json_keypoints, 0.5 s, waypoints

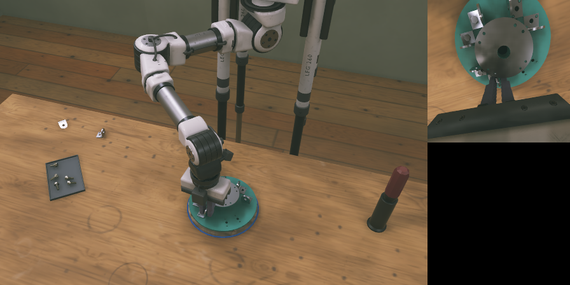R 775 2 45, 0 0 -100, 10 99 0, 11. Base. Camera 1332 214 869, -68 -23 -70, -31 95 -1
{"arm": {"points": [774.1, 1.9, 165.4, 773.0, -13.3, 45.3, 776.2, 17.4, 45.4]}, "base": [0.0, 0.0, 0.000]}

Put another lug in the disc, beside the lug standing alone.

{"arm": {"points": [773.1, 1.6, 182.8, 771.9, -13.6, 62.8, 775.4, 17.2, 62.9]}}
